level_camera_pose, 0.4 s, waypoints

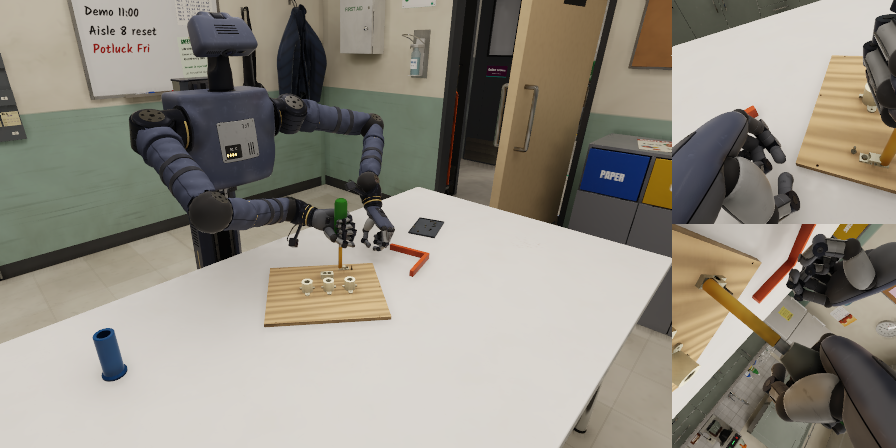R 41 494 995, 50 9 -86, 85 15 50, 0, tips 36 62 103, 20 34 72, 5 33 72, -9 28 68, -21 28 68. L 105 584 1113, -30 91 -29, -69 0 72, 3, tips 18 -34 106, 18 -60 108, 6 -43 74, -10 -40 66, -22 -39 60. Camera 624, 0 41 91, 100 0 0
R510623499550509414585515550000t500500500i500500500m500500500r500500500l500500500 L526646528470591471431500572003t500500500i500500500m500500500r500500500l500500500

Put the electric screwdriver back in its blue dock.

R510624499549509413585515550000t498503499i502509483m499512483r498516487l499511478
